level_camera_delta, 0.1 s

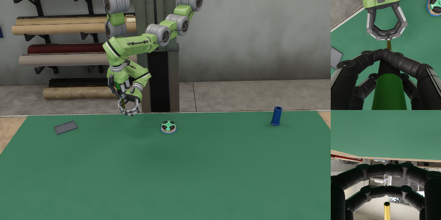R -234 840 1243, -34 43 -84, 94 11 -33, 0, tips 18 -6 129, 18 5 128, -18 7 129, -18 -7 129. L -237 684 1196, -6 96 27, 85 19 -49, 0, tips 21 -1 142, 18 -8 147, -18 2 141, -18 10 146. Base. Camera 963, -2 55 83, 100 3 0

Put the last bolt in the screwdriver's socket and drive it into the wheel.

R501496501t500505497i500492495m500490494r500509494 L500500500500491498500t497477483i500546461m500532472r500454463 B500500500
